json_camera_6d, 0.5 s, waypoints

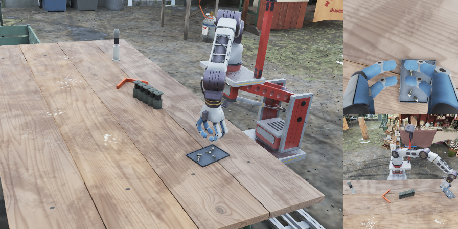R 156 91 1541, 0 86 50, 69 37 -62, 15, tips 18 -16 131, 18 15 130, -18 16 131, -18 -15 130. Base. Camera 1544, 7 -90 -44
{"arm": {"position": [0.156, 0.091, 1.541], "rotation": [0.724, -0.344, 0.598, 0.690, 0.366, -0.625], "gripper": 0.015, "thumb": [0.018, -0.016, 0.131], "index": [0.018, 0.015, 0.130], "middle": [-0.018, 0.016, 0.131], "ring": [-0.018, -0.015, 0.130]}, "base": [0.000, 0.000, 0.000]}

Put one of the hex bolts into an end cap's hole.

{"arm": {"position": [0.170, 0.111, 1.527], "rotation": [0.674, -0.361, 0.645, 0.739, 0.344, -0.579], "gripper": 0.015, "thumb": [0.018, -0.016, 0.131], "index": [0.018, 0.015, 0.131], "middle": [-0.018, 0.015, 0.131], "ring": [-0.018, -0.016, 0.131]}, "base": [0.000, 0.000, 0.000]}
